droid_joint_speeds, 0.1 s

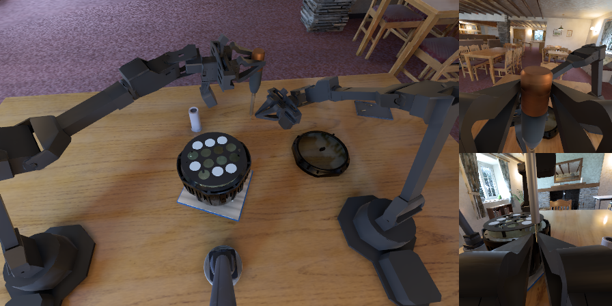R joints 19 22 103 86 90 56, 380 -147 200, -35 93 -6, 94 35 -3, 5. L joints 54 26 58 71 30 109, 373 -124 384, 13 -99 -8, -99 -13 0, 31. Head -6 54. Camera -87 -8 659, 59 -6 -81, -10 -99 0

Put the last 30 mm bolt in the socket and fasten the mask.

[-0.18, 0.00, -0.05, -0.10, 0.15, 0.03, 0.92, 0.00, 0.00, 0.00, 0.00, 0.00, 0.00, 0.61, 0.00, 0.00]
